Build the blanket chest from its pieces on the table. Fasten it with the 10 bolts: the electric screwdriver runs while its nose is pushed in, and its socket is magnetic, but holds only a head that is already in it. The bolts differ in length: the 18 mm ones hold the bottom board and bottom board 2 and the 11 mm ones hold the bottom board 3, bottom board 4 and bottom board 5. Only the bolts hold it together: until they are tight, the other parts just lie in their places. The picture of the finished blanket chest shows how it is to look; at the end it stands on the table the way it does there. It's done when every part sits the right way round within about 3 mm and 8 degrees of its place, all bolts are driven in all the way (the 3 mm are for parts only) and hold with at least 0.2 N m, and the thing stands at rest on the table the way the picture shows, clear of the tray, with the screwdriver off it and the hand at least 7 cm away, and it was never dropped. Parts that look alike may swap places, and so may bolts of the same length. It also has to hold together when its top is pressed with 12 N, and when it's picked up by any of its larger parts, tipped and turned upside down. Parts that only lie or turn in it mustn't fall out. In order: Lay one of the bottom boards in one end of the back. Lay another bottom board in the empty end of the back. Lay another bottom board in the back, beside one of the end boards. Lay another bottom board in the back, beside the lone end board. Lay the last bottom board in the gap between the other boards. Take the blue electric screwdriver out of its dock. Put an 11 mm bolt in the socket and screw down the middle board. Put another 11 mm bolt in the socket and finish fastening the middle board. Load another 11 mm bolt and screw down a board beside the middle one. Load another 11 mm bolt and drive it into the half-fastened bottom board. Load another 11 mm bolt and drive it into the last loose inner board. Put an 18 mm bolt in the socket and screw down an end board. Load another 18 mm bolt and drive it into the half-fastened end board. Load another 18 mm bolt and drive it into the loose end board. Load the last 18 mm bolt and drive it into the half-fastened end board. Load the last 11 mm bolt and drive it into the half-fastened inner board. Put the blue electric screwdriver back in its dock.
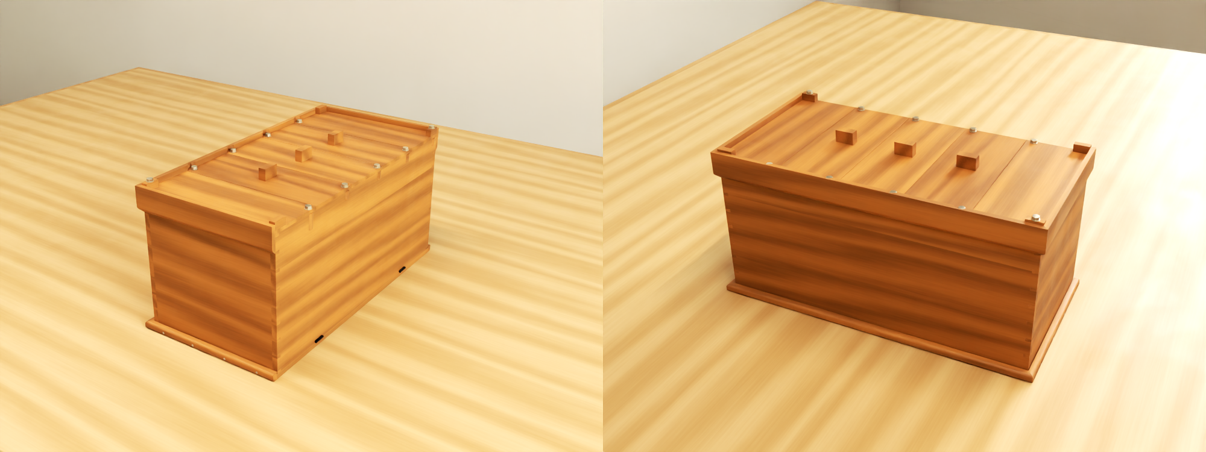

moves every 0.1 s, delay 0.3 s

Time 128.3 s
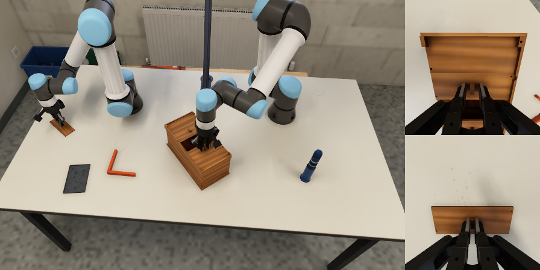C552 R316796500500600499424500565007 L503761437500600500418500443015

R533486470500492500500 L501492500
R537488467500491500500 L510487499500501500500
R537488466499491499500 L522485497500502500500
R538487466499491499500 L535486495500503500500
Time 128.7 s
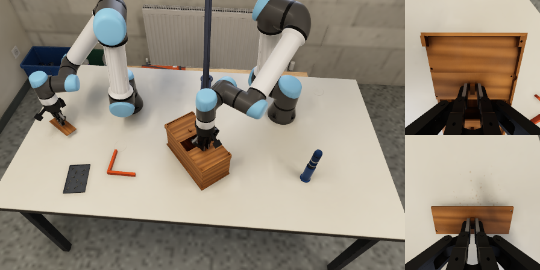C552 R324789492499600499420500559007 L503760438500600500418500443016

R539487467499490499500 L543489494500504500500
R540487468499490499500 L548491493500504499500
R540486471500491499500 L550492492500504499540
R541486473500490499500 L551493493500504499540
